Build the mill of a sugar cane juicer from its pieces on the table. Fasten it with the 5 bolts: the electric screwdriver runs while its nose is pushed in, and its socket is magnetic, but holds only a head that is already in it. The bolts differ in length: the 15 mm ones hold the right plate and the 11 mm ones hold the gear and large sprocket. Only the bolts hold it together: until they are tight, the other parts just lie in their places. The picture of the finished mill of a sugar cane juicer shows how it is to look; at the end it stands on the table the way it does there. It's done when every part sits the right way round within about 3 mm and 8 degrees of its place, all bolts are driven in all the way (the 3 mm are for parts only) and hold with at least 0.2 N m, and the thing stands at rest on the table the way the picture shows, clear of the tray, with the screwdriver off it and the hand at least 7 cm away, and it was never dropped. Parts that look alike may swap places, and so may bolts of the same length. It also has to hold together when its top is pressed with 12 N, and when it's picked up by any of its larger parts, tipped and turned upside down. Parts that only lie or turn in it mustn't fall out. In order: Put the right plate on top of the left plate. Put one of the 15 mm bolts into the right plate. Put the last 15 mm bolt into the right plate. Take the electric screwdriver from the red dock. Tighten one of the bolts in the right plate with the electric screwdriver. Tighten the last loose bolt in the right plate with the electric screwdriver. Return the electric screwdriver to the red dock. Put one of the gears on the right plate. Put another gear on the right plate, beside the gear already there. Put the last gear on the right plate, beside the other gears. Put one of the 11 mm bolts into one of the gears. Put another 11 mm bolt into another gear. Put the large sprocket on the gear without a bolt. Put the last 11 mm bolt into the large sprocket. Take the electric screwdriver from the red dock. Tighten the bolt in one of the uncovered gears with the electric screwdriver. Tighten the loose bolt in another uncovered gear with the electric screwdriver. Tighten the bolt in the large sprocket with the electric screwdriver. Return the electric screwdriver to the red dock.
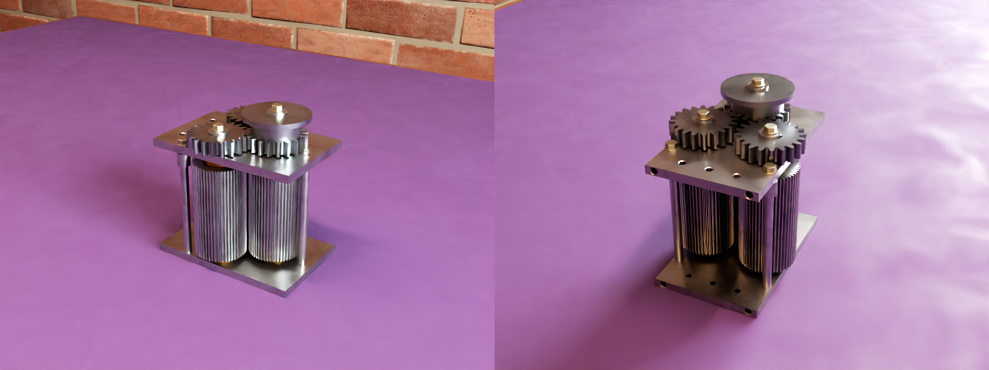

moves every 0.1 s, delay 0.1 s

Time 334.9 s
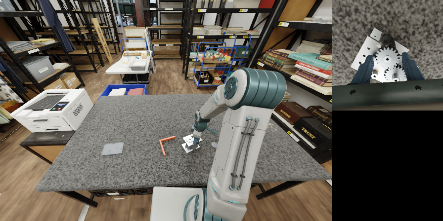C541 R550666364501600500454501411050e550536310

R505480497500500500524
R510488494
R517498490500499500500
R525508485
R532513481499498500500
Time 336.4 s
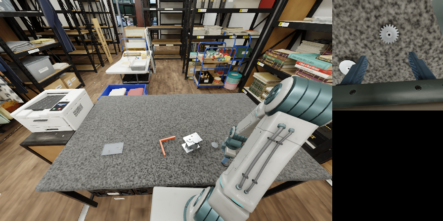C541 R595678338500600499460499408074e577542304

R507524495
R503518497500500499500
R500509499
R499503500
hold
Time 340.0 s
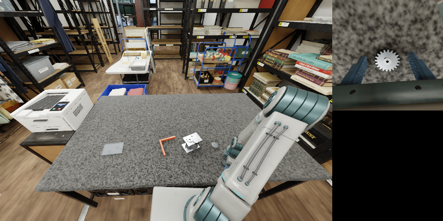C541 R599692335501600500461500408074e584550311

R500500500500500501460
R500500500501500500460
R499500500500500500490
R499500500500500500490
R500500500500500500490
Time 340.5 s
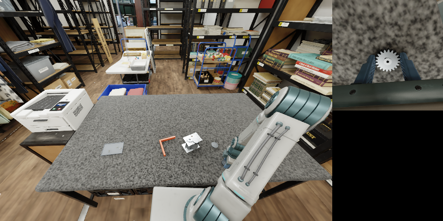C541 R599692335500600500461500408043e584550310

hold
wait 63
R500494500
R500487501500499500500
R498477503500497500500
R496470506500495500500
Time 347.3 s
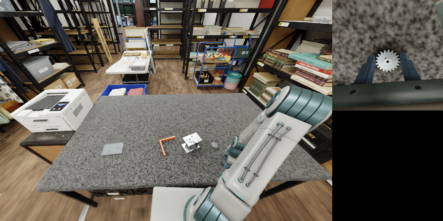C541 R599690335500600500461500408043e583548309

R491463510500491500500
R487459513500486500500
R484457516500483500500
R483457518500482500500
R482458520500481500500
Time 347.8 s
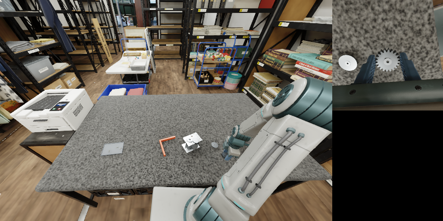C541 R594671340501600500479500402043e574537298

R482459521499480501500
R479463523499478501500
R475469525500475500500
R471478525500473500500
R470485525500472500500
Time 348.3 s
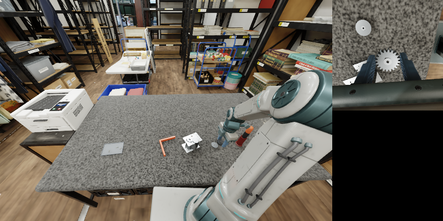C541 R583651352501600500517500402043e564531291

R470493524500472501500
R470498524500472500500
R470501523500472500500
R469504522500472500500
R468508520500472500500
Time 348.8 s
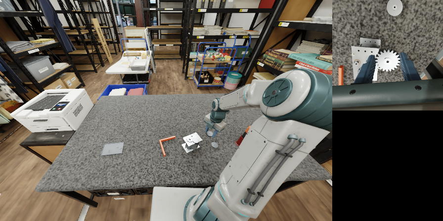C541 R566648365501600499567499425043e563534298

R466514517500472500500
R466517516501472500500
R468518515501473501500
R474518512500478501500
R481519509500483500500
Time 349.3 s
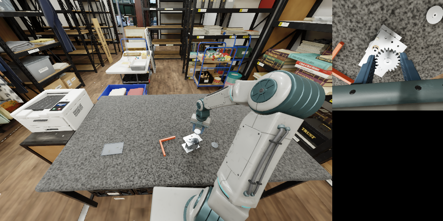C541 R550654373501600500592499462043e565538308

R489517505500490500500
R494515501500495500500
R498509499
R500504499
hold
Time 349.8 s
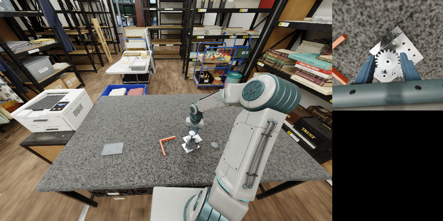C541 R544663375501600500598499478043e566543315

hold
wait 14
R500500500
R500501500500501500500
R500502500
R500503500
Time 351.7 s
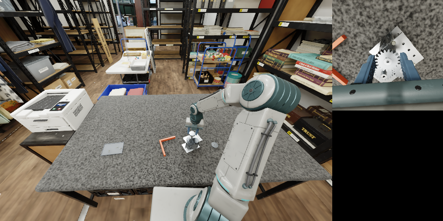C541 R545663375501600500597499477043e566543315

R500503500
R500502500
R500502500
R500502500
R500503500
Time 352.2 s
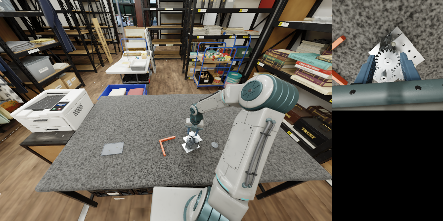C541 R545665375501600500597499477043e566544316

hold
R500502500
R500502500
R500503500
R500502500
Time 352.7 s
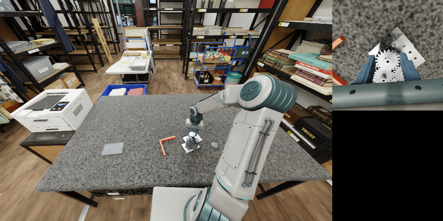C541 R545666375501600500597499477043e566545317

R500502500
hold
R500501500
R500502500
R500502500
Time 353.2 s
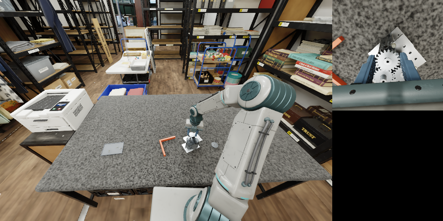C541 R545667375501600500597499477043e566545317

R500502500
R500502500
R500502500
R500502500
R500502500
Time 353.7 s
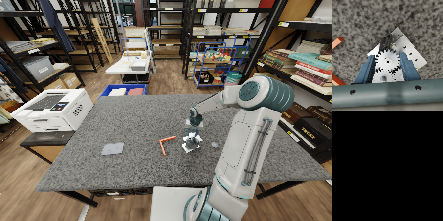C541 R545668375501600500597499477043e566545318

R500502500
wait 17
R500502500500500500514
R500502500500500500507
hold
R500500500
